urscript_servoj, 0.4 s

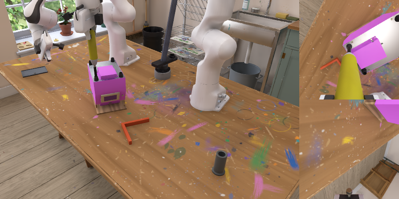R joints 29 12 -42 138 68 61 -61, 534 -356 164, 15 71 -68, -1 69 72, 2. L joints 20 -6 13 116 1 70 -23, 501 67 396, 1 0 -100, -83 -56 -1, 33. Camera 1031 974 735, -58 -61 -54, -73 69 0
servoj([0.5014, 0.2074, -0.7314, 2.4122, 1.1954, 1.0688, -1.0595]) # right
rq_move(248) # right
servoj([0.3500, -0.1002, 0.2284, 2.0173, 0.0165, 1.2168, -0.3986]) # left
rq_move(148) # left

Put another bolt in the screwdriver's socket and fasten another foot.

servoj([0.5075, 0.1911, -0.6666, 2.4206, 1.4058, 1.2304, -0.3551]) # right
rq_move(241) # right
servoj([0.3500, -0.1001, 0.2288, 2.0270, 0.0146, 1.2092, -0.3983]) # left
rq_move(255) # left
